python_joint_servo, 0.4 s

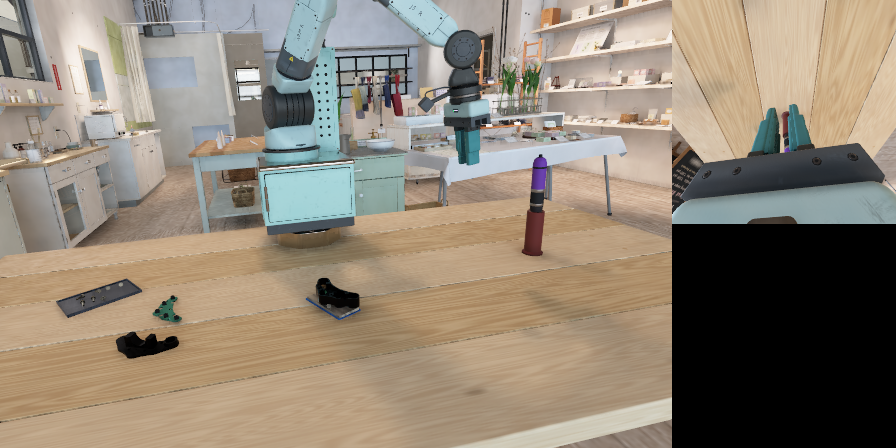R joints -17 35 38 105 -24 43 -33, 330 329 252, -1 12 -99, -99 -15 -1, 17. Camera 1149 -133 392, -94 18 -29, 20 98 -6
arm.servo_j([-0.295, 0.616, 0.665, 1.838, -0.415, 0.753, -0.574])
arm.gripper.move(0.017)

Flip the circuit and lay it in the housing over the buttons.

arm.servo_j([0.012, 0.557, 0.729, 2.082, -0.373, 0.578, -0.801])
